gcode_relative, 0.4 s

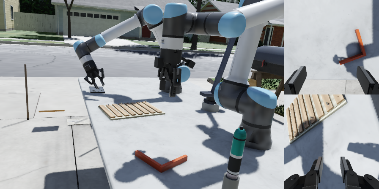R 627 -268 92, -40 51 -76, 83 -15 -53, 32. L 480 399 231, 0 0 -100, -1 100 0, 85. Camera 846 1185 443, -31 -91 -26, -95 31 7

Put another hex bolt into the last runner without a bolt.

T1 G91 G1 X8.5 Y-71.3 Z-4.5 A-18.6 B-2.2 C-24.6 S32.0
T2 G91 G1 X0.0 Y0.1 Z0.0 A0.0 B0.0 C0.0 S85.4
